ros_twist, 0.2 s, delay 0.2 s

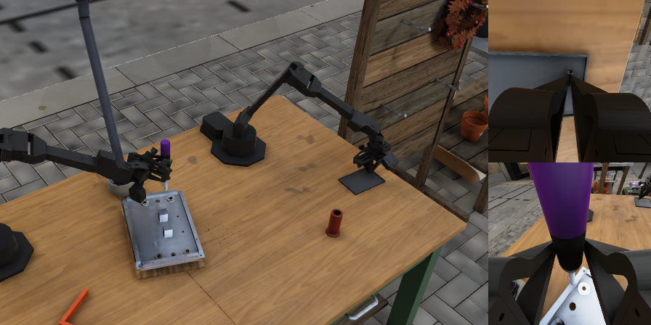R 160 76 950, -31 87 -38, 94 33 0, 31. L 455 776 776, 1 17 -98, 10 98 17, 2. Camera 1455 -764 2194, -58 52 -63, 63 77 7

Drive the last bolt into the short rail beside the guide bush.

right_twist: {linear: {x: 0.001, y: 0.006, z: -0.016}, angular: {x: 0.02, y: 0.00, z: 0.00}}
right_gripper: {position: 0.021}
left_twist: {linear: {x: -0.022, y: -0.059, z: 0.110}, angular: {x: -0.08, y: -0.23, z: 0.22}}
left_gripper: {position: 0.000}
